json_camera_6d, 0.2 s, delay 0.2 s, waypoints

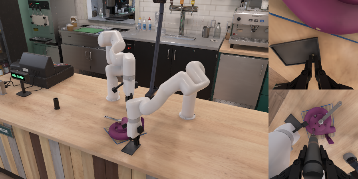R -35 66 1442, -2 90 43, -31 -41 86, 32. L 14 327 1432, 10 93 36, 66 -33 67, 6. Camera 962, 0 -90 -44
{"right": {"position": [-0.035, 0.066, 1.442], "rotation": [-0.952, 0.118, -0.283, -0.306, -0.414, 0.857], "gripper": 0.032}, "left": {"position": [0.014, 0.327, 1.432], "rotation": [-0.745, -0.171, 0.644, 0.660, -0.331, 0.675], "gripper": 0.006}}

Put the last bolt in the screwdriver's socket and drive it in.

{"right": {"position": [-0.035, 0.065, 1.441], "rotation": [-0.952, 0.118, -0.283, -0.306, -0.414, 0.857], "gripper": 0.001}, "left": {"position": [0.012, 0.329, 1.435], "rotation": [-0.751, -0.168, 0.639, 0.653, -0.332, 0.681], "gripper": 0.008}}
